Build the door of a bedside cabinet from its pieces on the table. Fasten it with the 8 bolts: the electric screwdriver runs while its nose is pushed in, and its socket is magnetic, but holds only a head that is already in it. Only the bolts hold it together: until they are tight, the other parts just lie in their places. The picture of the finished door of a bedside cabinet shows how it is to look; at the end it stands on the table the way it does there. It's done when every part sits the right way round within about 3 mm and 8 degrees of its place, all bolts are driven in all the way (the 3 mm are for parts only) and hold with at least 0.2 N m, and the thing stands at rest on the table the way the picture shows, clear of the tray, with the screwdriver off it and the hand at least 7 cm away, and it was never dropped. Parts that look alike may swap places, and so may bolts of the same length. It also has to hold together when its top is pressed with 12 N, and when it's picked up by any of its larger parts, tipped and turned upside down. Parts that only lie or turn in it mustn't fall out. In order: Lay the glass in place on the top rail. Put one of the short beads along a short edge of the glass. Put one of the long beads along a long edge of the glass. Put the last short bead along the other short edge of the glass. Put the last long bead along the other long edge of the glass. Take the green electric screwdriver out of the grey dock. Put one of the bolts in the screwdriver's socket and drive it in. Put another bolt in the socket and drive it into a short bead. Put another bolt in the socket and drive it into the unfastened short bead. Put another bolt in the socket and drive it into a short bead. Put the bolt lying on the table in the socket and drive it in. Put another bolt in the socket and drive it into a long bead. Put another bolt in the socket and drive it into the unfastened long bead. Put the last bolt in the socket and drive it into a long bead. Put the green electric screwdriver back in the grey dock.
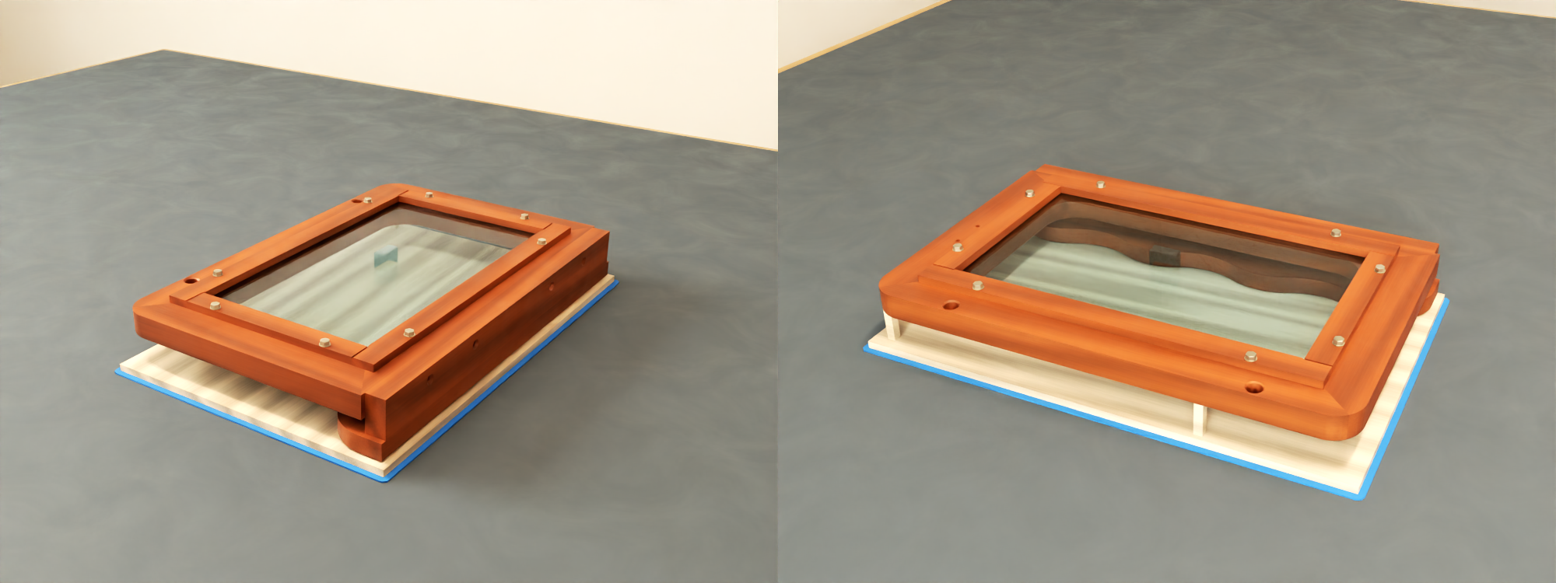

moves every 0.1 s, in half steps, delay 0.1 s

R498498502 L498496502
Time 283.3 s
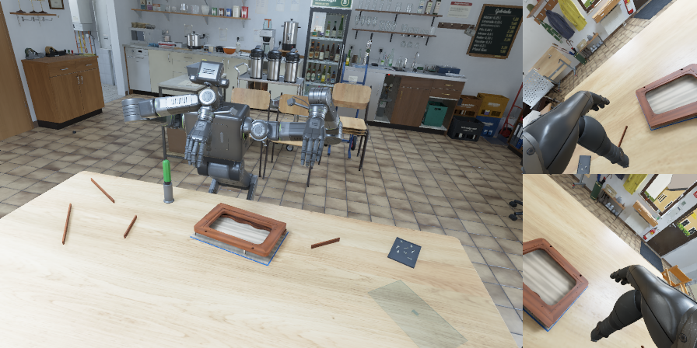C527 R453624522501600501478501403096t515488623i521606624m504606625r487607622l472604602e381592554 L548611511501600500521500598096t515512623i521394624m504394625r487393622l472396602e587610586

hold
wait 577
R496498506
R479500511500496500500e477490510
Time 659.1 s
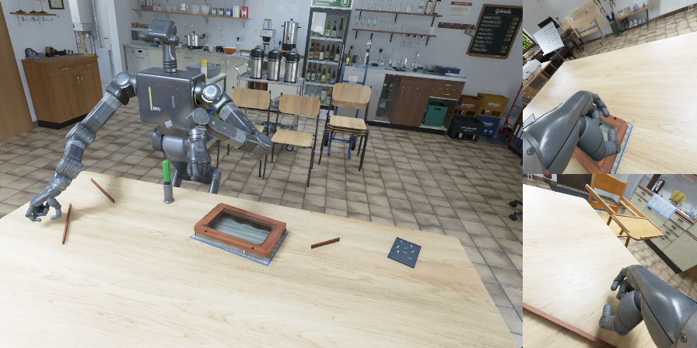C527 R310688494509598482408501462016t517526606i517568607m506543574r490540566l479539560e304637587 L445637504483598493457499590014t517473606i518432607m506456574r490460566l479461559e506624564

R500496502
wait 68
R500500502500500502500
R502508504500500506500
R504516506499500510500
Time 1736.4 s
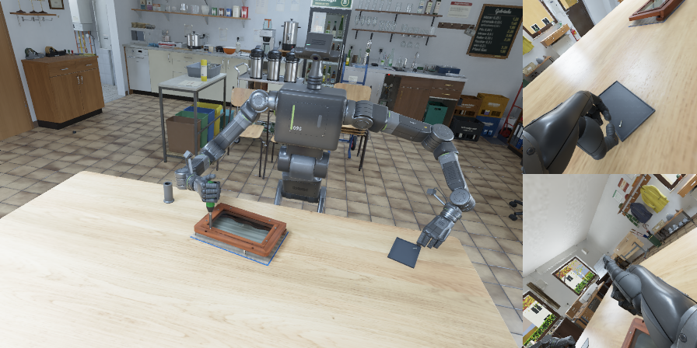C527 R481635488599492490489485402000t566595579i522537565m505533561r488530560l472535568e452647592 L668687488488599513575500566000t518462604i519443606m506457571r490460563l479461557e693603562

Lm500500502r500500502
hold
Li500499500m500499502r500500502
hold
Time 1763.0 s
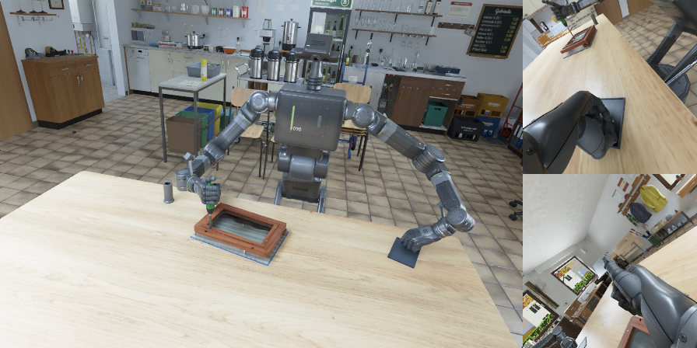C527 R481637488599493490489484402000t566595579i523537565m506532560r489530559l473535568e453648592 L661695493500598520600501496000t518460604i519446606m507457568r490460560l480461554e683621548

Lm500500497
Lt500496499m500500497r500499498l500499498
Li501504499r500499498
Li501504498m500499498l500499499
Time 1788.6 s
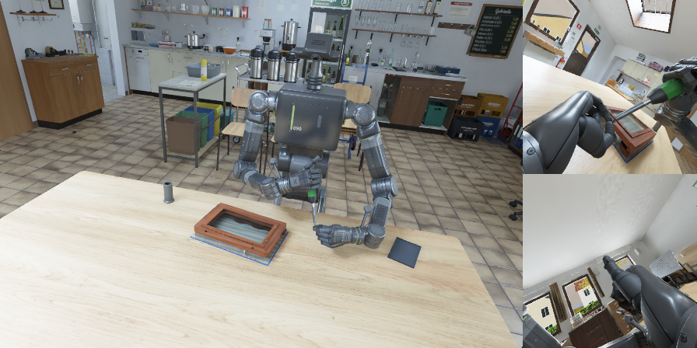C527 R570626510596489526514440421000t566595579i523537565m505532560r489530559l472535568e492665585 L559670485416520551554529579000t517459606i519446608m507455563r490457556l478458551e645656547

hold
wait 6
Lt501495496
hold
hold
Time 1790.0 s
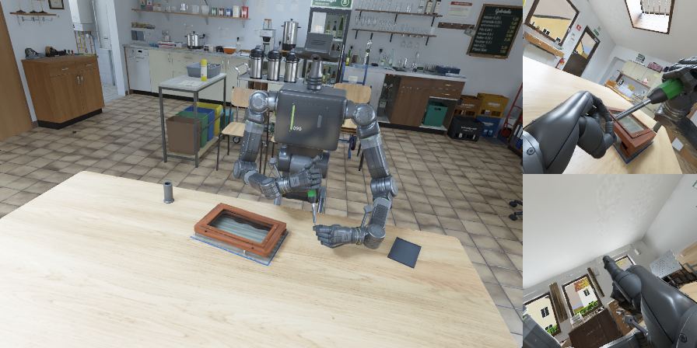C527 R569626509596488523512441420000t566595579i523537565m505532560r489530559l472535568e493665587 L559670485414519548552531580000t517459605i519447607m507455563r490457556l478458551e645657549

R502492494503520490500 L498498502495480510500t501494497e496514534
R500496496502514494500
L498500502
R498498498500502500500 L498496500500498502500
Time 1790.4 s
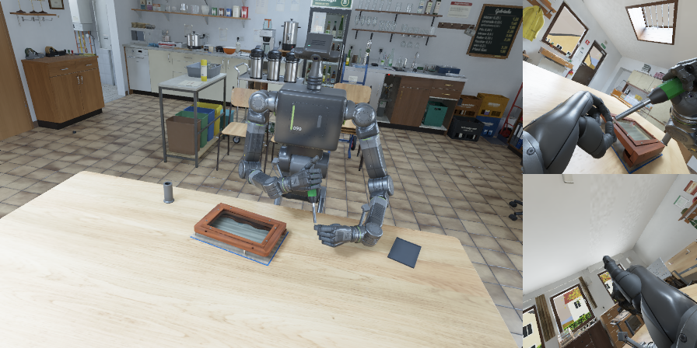C527 R570625508598482512500442418000t566595579i523537565m505532560r489530559l472535568e498667591 L559670485409516538541536584000t517459605i520447608m507455563r490457556l478458551e644659554

R498496500
hold
hold
hold
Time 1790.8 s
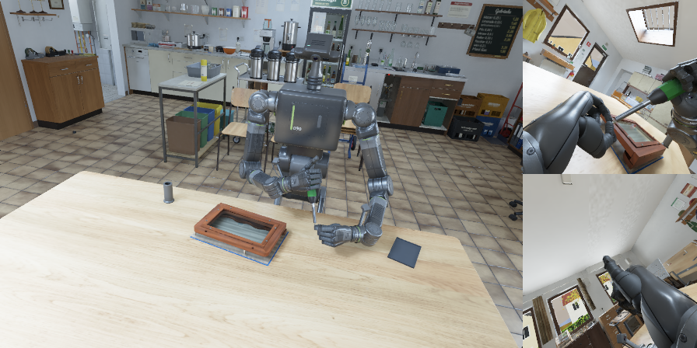C527 R570624508598481512499442418000t566595579i523537565m505532560r489530559l472535568e498667591 L559669485409515538540536584000t517459605i520447608m507455563r490457556l478458551e644659554

Li501505496
hold
hold
Li500505497
hold
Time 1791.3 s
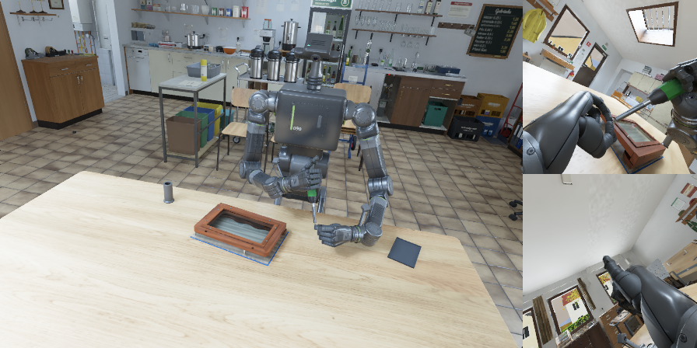C527 R570624508598481512499442418000t566595579i523537565m505532560r489530559l472535568e498667591 L559669485409515538540536584000t518459605i520446608m507455563r490457556l478458551e644659554

hold
hold
hold
hold
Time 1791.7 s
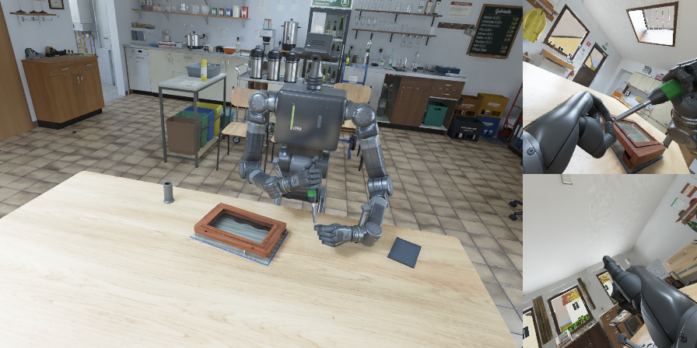C527 R570624508598481512499442418000t566595579i523537565m505532560r489530559l472535568e498667591 L559669485409515538540536584000t517459605i519446608m507455563r490457556l478458551e644659554

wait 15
Lt502495498i501506496
hold
hold
hold
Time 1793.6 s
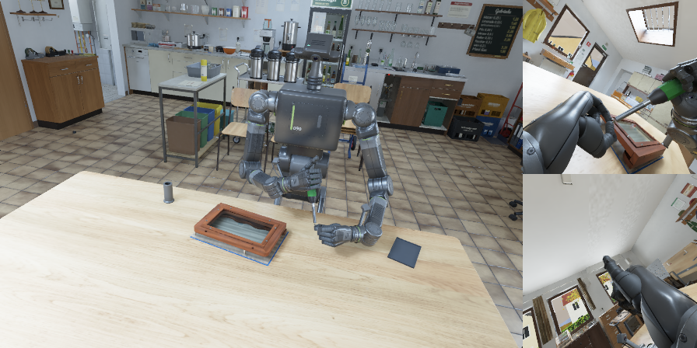C527 R570624508598481512499442418000t566595579i523537565m505532560r489530559l472535568e498667591 L559669485409515538540536584000t518459606i519447608m507455563r490457556l478458551e644659554

Lt501495497
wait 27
Lt500495497
hold
hold
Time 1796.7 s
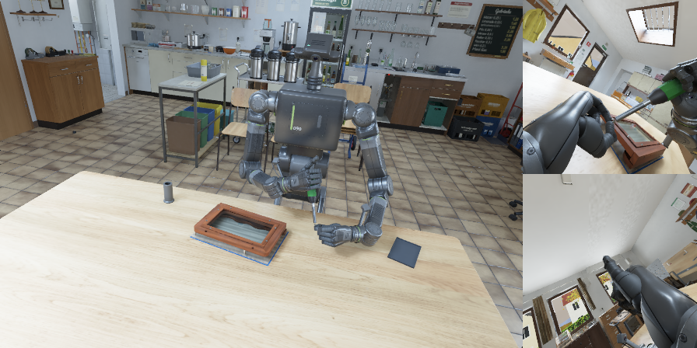C527 R570624508598481512499442418000t566595579i523537565m505532560r489530559l472535568e498667591 L559669485409515538540536584000t518459606i519447608m507455563r490457556l478458551e644659554

hold
hold
hold
hold
hold
hold
hold
hold
hold
hold
hold
hold
hold
hold
hold
hold
hold
hold
hold
Lt500496498
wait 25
L500500500504506500500
L500500500510514503500
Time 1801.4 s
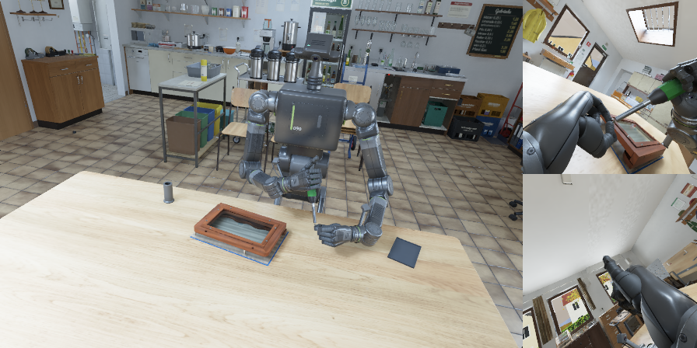C527 R570624508598481512499442418000t566595579i523537565m505532560r489530559l472535568e498667591 L559669485409515539541535584000t518459606i519447608m507455563r490457556l478458551e644659554

L500498498514522505500
L498498496518526505500
L498498496520528503500
L496498498518530501500
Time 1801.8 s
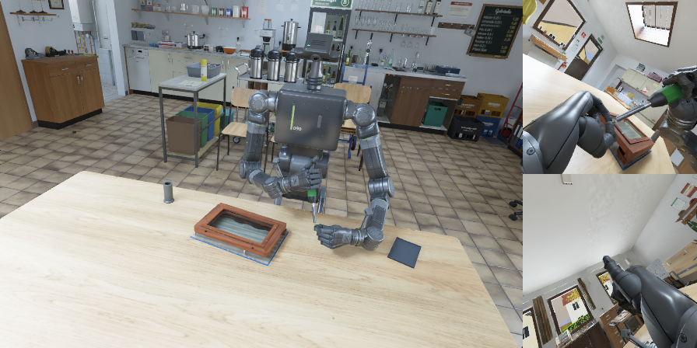C527 R570624508598481512499442418000t566595579i523537565m505532560r489530559l472535568e498667591 L560669485415508552551529581000t518459606i519447608m507455563r490457556l478458551e642657546

L496498498514530495500
L496498498509530489500
L498500498505524488500
L498498500503518490500
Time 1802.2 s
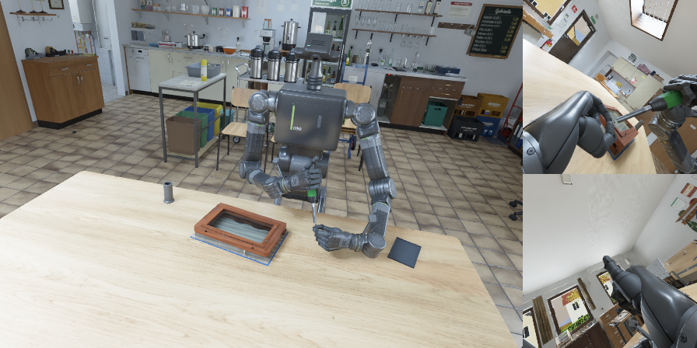C527 R570624508598481512499442418000t566595579i523537565m505532560r489530559l472535568e498667591 L560669485427506568567520571000t518459606i519447608m507455563r490457556l478458551e639653536

hold
L500498502500504496500
hold
hold
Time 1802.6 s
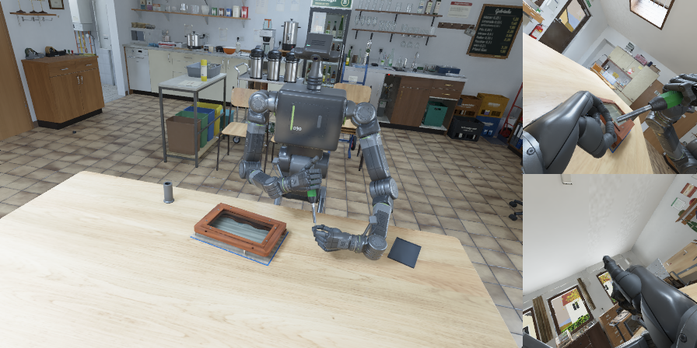C527 R570625508598481512499442418000t566595579i523537565m505532560r489530559l472535568e498667591 L560669485431507572572517567000t518459606i519447608m507455563r490457556l478458551e639652534

L498498500
hold
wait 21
Li502506495
hold
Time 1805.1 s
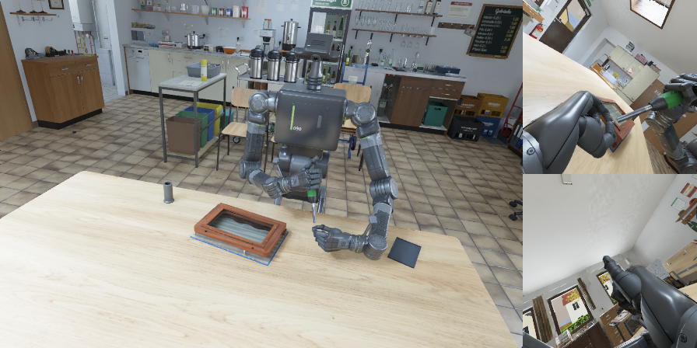C527 R570624508598481512499442418000t566595579i523537565m505532560r489530559l472535568e498667591 L560669485431507572572517567000t518459606i519447608m507455563r490457556l478458551e639652534

hold
Li500506496
hold
hold
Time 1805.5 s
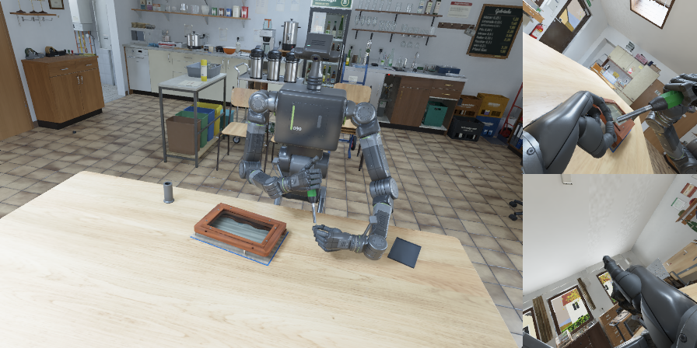C527 R570624508598481512499442418000t566595579i523537565m505532560r489530559l472535568e498667591 L560669485431507572572517567000t518459606i520447607m507455563r490457556l478458551e639652534

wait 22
Lt501496498
hold
hold
hold
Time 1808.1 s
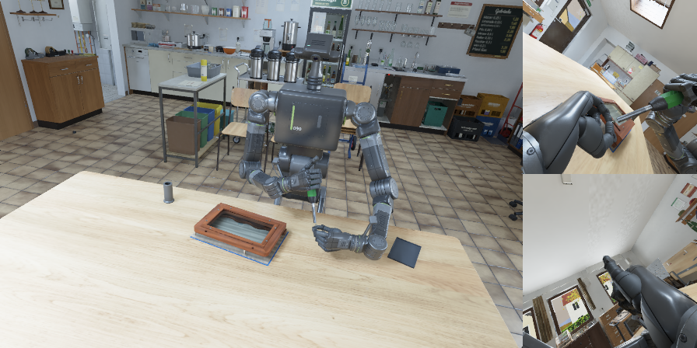C527 R570624508598481512499442418000t566595579i523537565m505532560r489530559l472535568e498667591 L560669485431507572572517567000t517459606i519447607m507455563r490457556l478458551e639652534

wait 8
Lt502495498
hold
hold
hold
hold
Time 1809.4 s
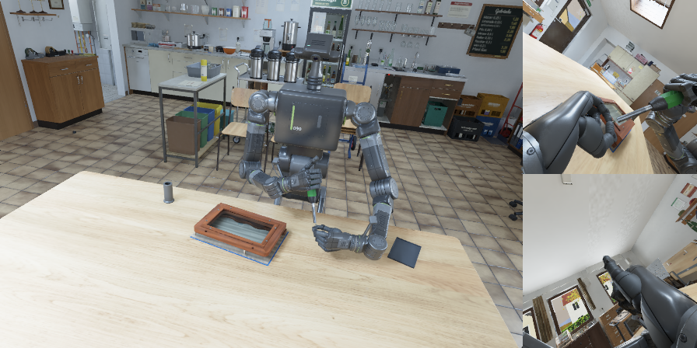C527 R570624508598481512499442418000t566595579i523537565m505532560r489530559l472535568e498667591 L560669485431507572572517567000t518459606i519447607m507455563r490457556l478458551e639652534

hold
hold
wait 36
R498498504498496502500 L498500500500504496500
R498498506496490506500 L496504498501510492500
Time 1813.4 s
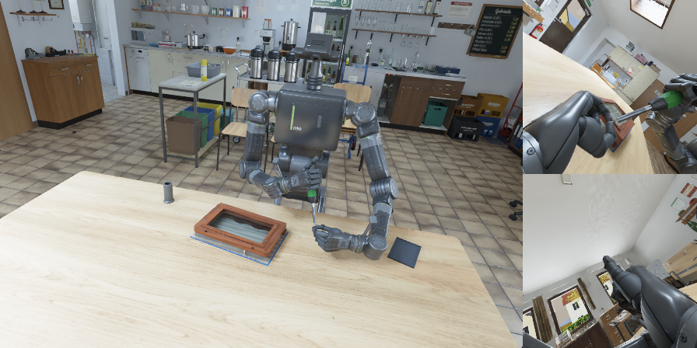C527 R570624508598481512499442418000t566595579i523537565m505532560r489530559l472535568e498667591 L560669485431507572572517567000t518459606i519447607m507455563r490457556l478458551e639652534

R497500508495484510500 L496504498503516488500
R495502508495482510500 L494504498503520486500
R495502508497480510500 L496500498503520486500
R495502508495480510500 L498496500503518488500
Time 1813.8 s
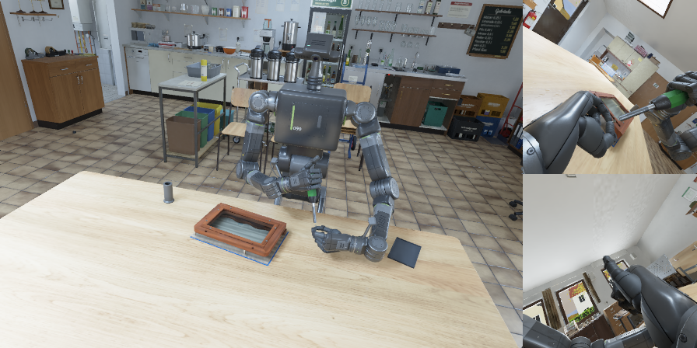C527 R570625509597486522510441420000t566595579i523537565m505532560r489530559l472535568e493665586 L560671485440511579580510559000t518459606i519447607m507455563r490457556l478458551e636649527

R496500506495486510500
L498496502500506498500
hold
hold
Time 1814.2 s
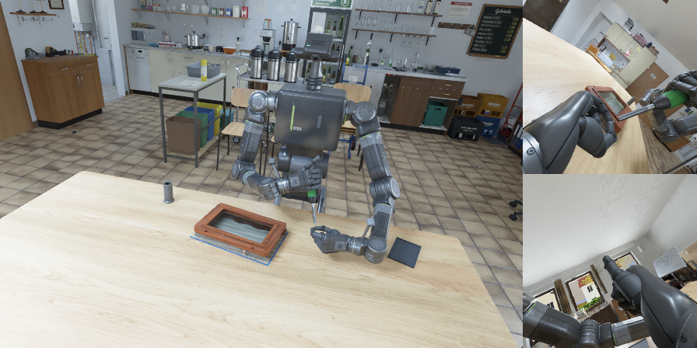C527 R569626510595491530519440422000t566595579i523537565m505532560r489530559l472535568e490664583 L560670485446512583584506554000t518459606i519447607m507455563r490457556l478458551e635647525

L500498502
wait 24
Lt500495497
hold
hold
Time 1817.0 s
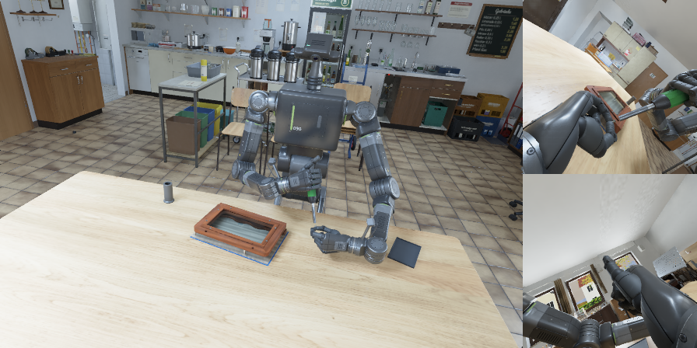C527 R569626510595491530519440422000t566595579i523537565m505532560r489530559l472535568e490664583 L560670485446512583584506554000t518459606i519447607m507455563r490457556l478458551e635647525

hold
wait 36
L498498502494502502500
L498496502485506507500
L496494500479510513500
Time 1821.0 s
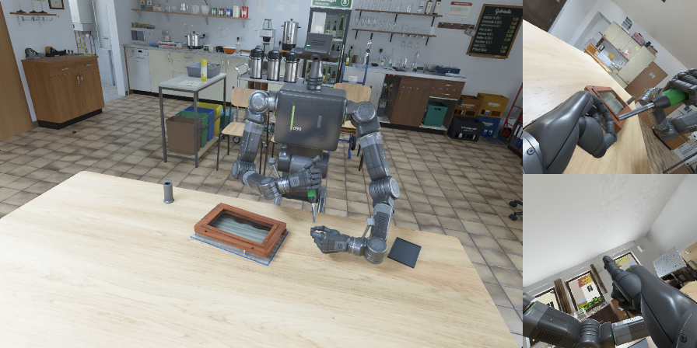C527 R569626510595491530519440422000t566595579i523537565m505532560r489530559l472535568e490664583 L560670485447515584585510552000t518459606i519447607m507455563r490457556l478458551e634647524

L498494500475514518500
L498496500475514518500
L498496500481512515500
L498496502487508509500
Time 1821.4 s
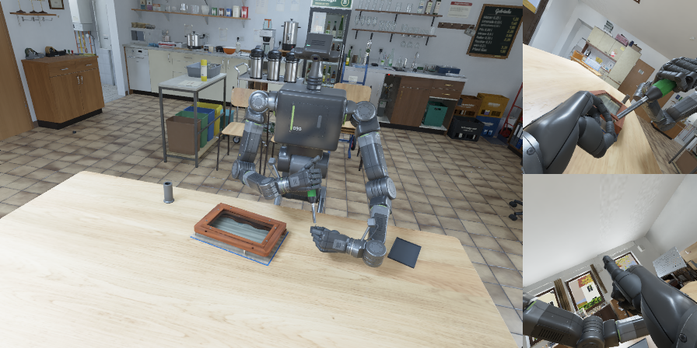C527 R569626510595491530519440422000t566595579i523537565m505532560r489530559l472535568e490664583 L560670485452522585587527542000t518459606i519447607m507455563r490457556l478458551e629646520

hold
L498496504
L498494504
L498494504500496502500
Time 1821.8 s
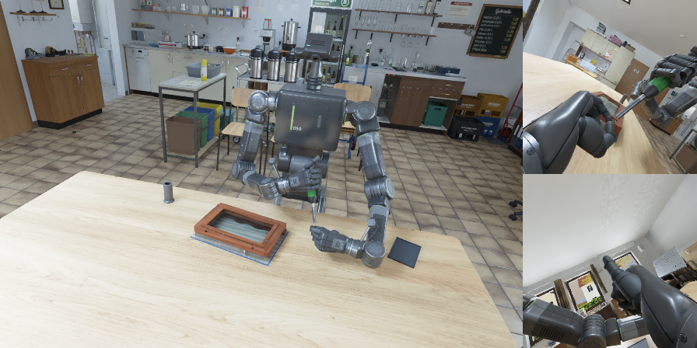C527 R569626510595491530519440422000t566595579i523537565m505532560r489530559l472535568e490664583 L560670485453523585587529540000t518459606i519447607m507455563r490457556l478458551e628645520

L500496504500492504500
L502498504498490506500
L500498502498488506500
L498498502498488506500
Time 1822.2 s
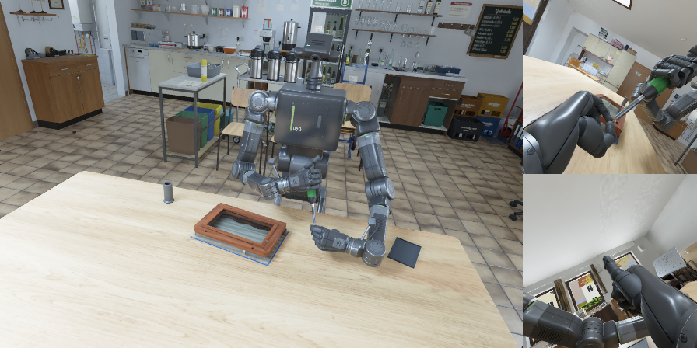C527 R569626510595491530519440422000t566595579i523537565m505532560r489530559l472535568e490664583 L560670485447522582583532545000t518459606i519447607m507455563r490457556l478458551e630647523

L498496502498488506500e517508515
L500496502498488506500
L502496500498488506500
R500498504500500500500 L504498502498488506500
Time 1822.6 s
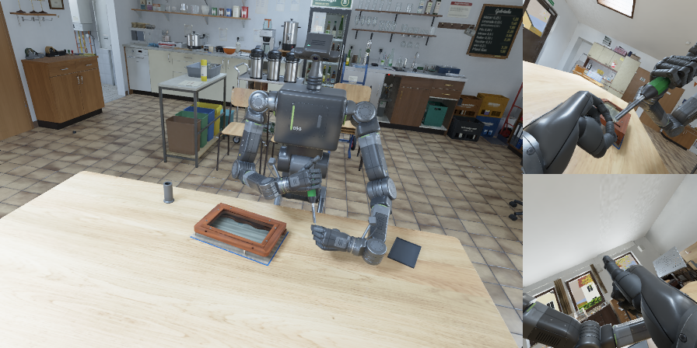C527 R569626510595491530519440422000t566595579i523537565m505532560r489530559l472535568e490664583 L560669485440521577578536551000t518459606i519447607m507455563r490457556l478458551e633649526

L504500504498488506500
L502500504498488506500
L498500506500488506500
L496500504500488506500
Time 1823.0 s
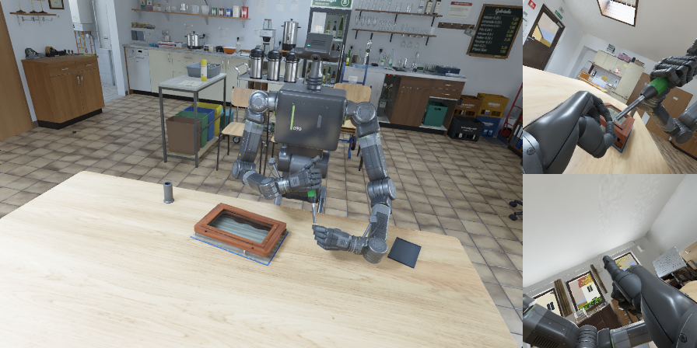C527 R569626511595491530519440422000t566595579i523537565m505532560r489530559l472535568e490664584 L560669485434520572573540556000t518459606i519447607m507455563r490457556l478458551e635651530

L496498504498488506500
L498496502498490504500
hold
hold
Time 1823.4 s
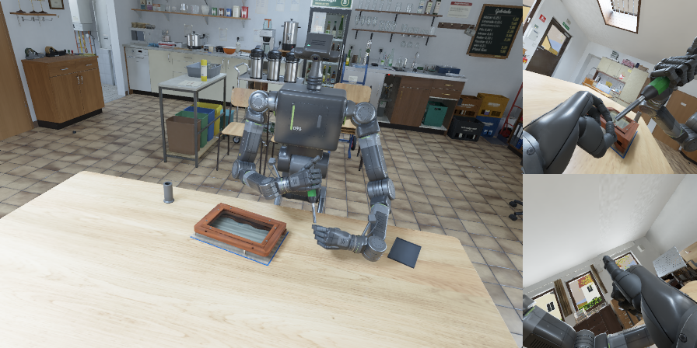C527 R569626511595491530519440422000t566595579i523537565m505532560r489530559l472535568e490664584 L559669485428519567568542560000t518459606i519447607m507455563r490457556l478458551e636653534

L498498502
L498498500
L498500498
L500502498
L502504498
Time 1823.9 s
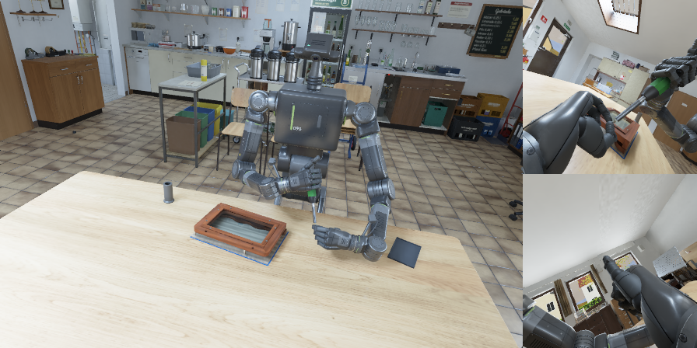C527 R569626511595491530519440422000t566595579i523537565m505532560r489530559l472535568e490664584 L559669484428519567568542560000t518459606i519447607m507455563r490457556l478458551e636653533

L502504498
hold
hold
L498498502
hold
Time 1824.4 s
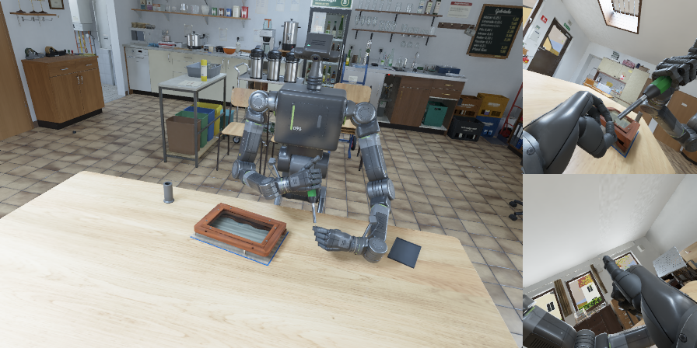C527 R569626511595491530519440422000t566595579i523537565m505532560r489530559l472535568e490664584 L560670484429519567568542560000t518459606i519447607m507455563r490457556l478458551e636653533

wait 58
Li501505497
hold
hold
hold
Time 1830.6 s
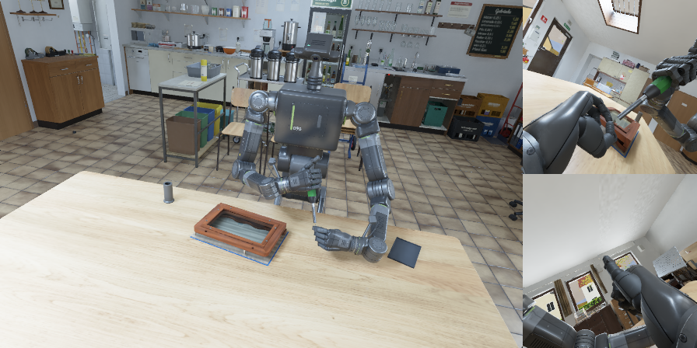C527 R569626511595491530519440422000t566595579i523537565m505532560r489530559l472535568e490664584 L560670484429519567568542560000t518459606i520447607m507455563r490457556l478458551e636653533

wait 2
R498496500 L498498502500498500500
R498496500500504498500e500500504 L498498504504492494500
R500494498500510496500 L500498504509486489500
R502494500500512496500 L500498506513478483500
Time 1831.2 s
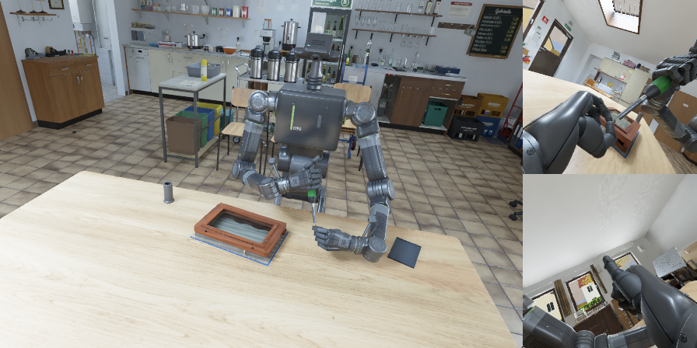C527 R569626510596489527516441421000t566595579i523537565m505532560r489530559l472535568e491664585 L559670484426519565566538564000t518459606i520447607m507455563r490457556l478458551e638653536

R502494500500512496500 L500496506513476485500
R500494500500510494500 L500496506507478492500
R498496498500510494500 L500496504502484500500
R498496498 L500498502500490504500
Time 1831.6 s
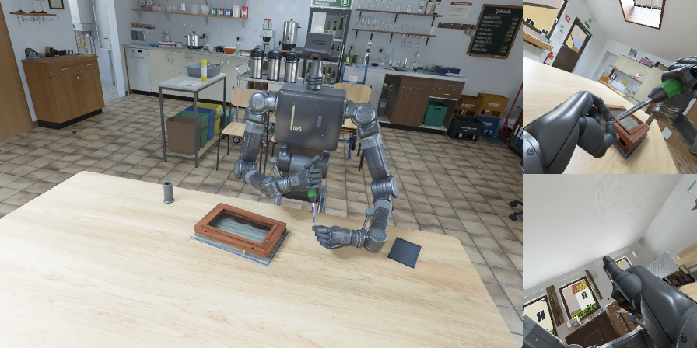C527 R570625509597486521509441420000t566595579i523537565m505532560r489530559l472535568e494666588 L559670485420521556560531574000t518459606i520447607m507455563r490457556l478458551e644655543

hold
L498500500
R498498500500500502500
hold
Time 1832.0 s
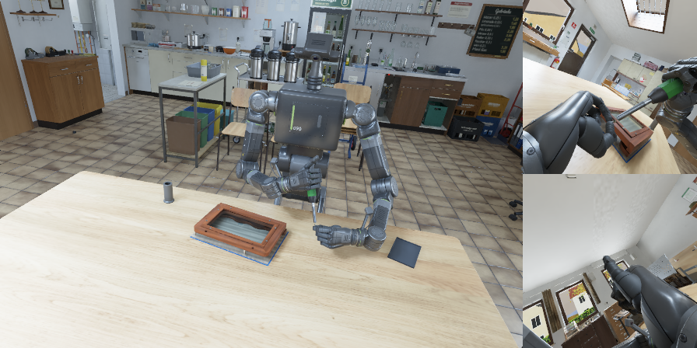C527 R570625509597485519507441420000t566595579i523537565m505532560r489530559l472535568e494666588 L559670484418520554557532576000t518459606i520447607m507455563r490457556l478458551e644655544

hold
hold
Lt501495497
hold
hold
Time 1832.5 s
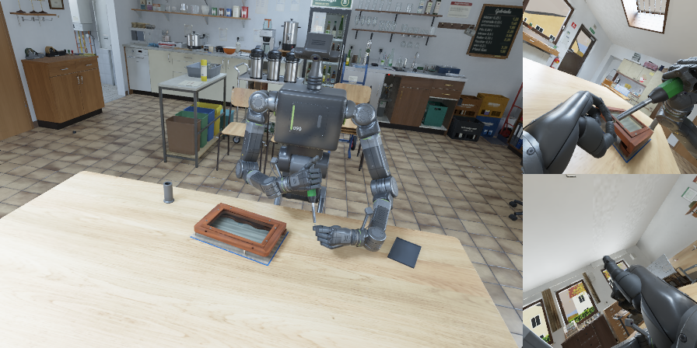C527 R570625509597485519507441419000t566595579i523537565m505532560r489530559l472535568e494666588 L559670484418520554557532576000t518459606i520447607m507455563r490457556l478458551e644655544

hold
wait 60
L498496502500498496500
L496492504503494492500
L496490506503494492500
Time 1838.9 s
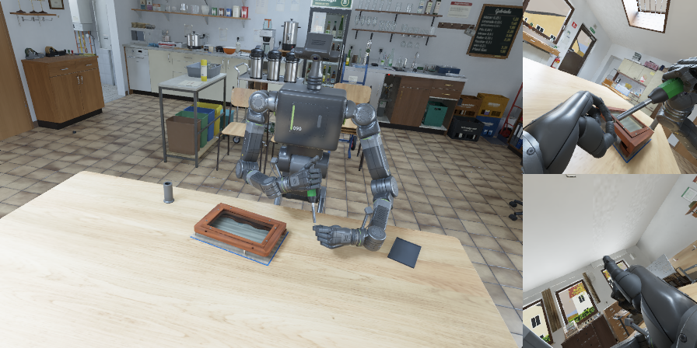C527 R570625509597485519507441419000t566595579i523537565m505532560r489530559l472535568e494666588 L559669485417522552556529577000t518459606i520447607m507455563r490457556l478458551e645655545

hold
L498494504500498498500
hold
L500496502500498500500
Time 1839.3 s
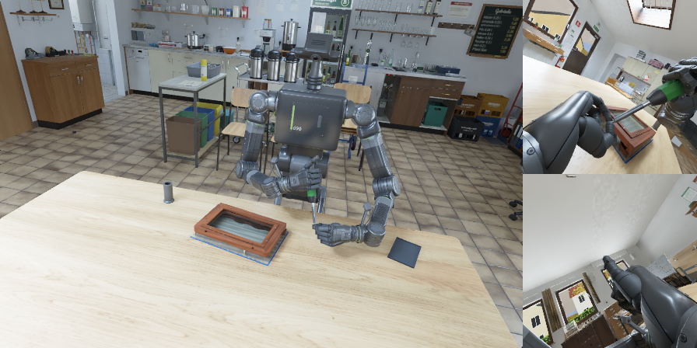C527 R570625509597485519507441419000t566595579i523537565m505532560r489530559l472535568e494666588 L559669485417522551556528578000t518459606i520447607m507455563r490457556l478458551e647655546

L500496502500494502500
L500496502498492504500
L498496502498490506500
L496496502498492506500
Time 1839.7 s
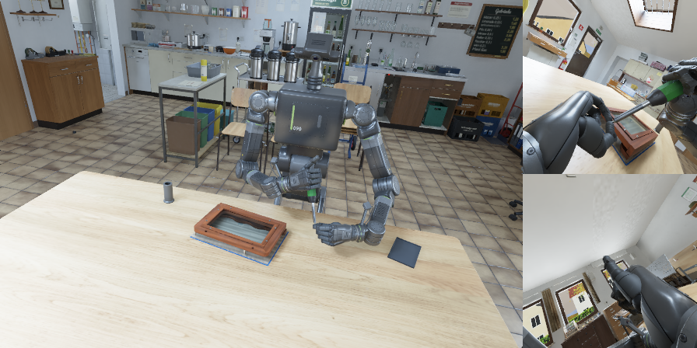C527 R570625509597485519507441419000t566595579i523537565m505532560r489530559l472535568e494666588 L559668485414521547552530580000t518459606i520447608m507455563r490457556l478458551e647656548

L496496502498492506500e501506514
L498496500498492504500
L502500500500490504500
R500496502 L502498500500490504500t501495497
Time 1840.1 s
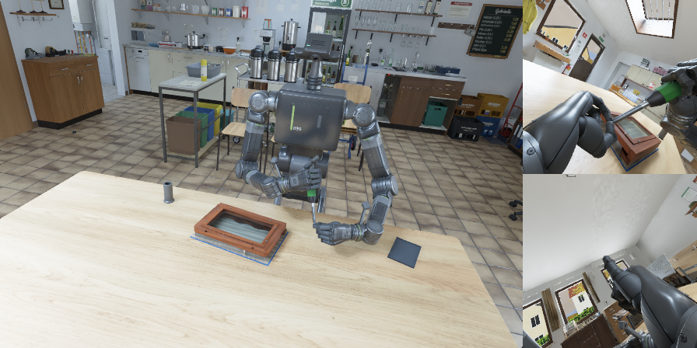C527 R570625509597485519507441420000t566595579i523536565m505532560r489530559l472535568e494666588 L559668485411518541545533583000t519459606i520447608m507455563r490457556l478458551e647657551

L502498502498490504500
R498496502500500500500 L500500504498490504500
L500500504498490506500
L498500504
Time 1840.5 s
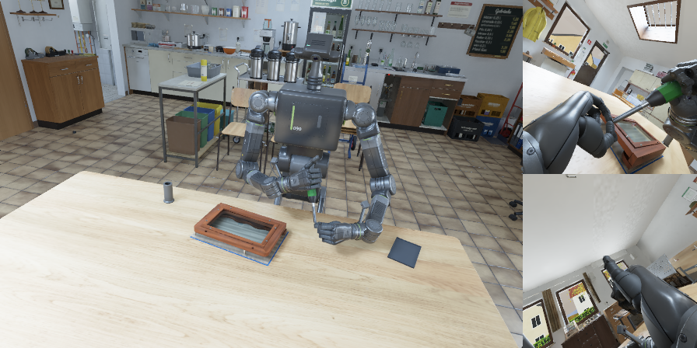C527 R570625509597485519507441419000t566595579i523537565m505532560r489530559l472535568e494666588 L559668485408516536539535585000t519459606i520447607m507455563r490457556l478458551e646659555

L496498502
L496496500
hold
L498498500
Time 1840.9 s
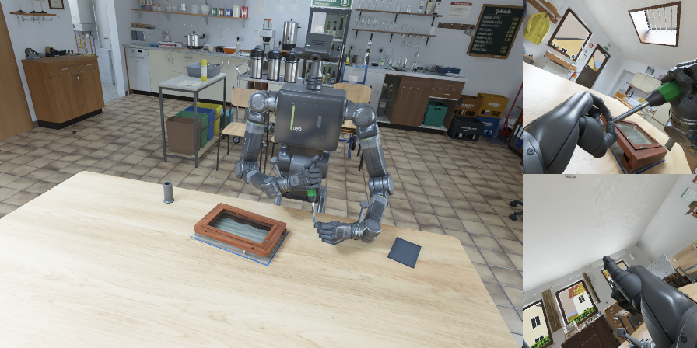C527 R570625509597485519507441419000t566595579i523537565m505532560r489530559l472535568e494666588 L559668485408516535538535585000t519459606i520447607m507455563r490457556l478458551e646659556

L498502500
L498504498
L498506496500498500500
hold
hold
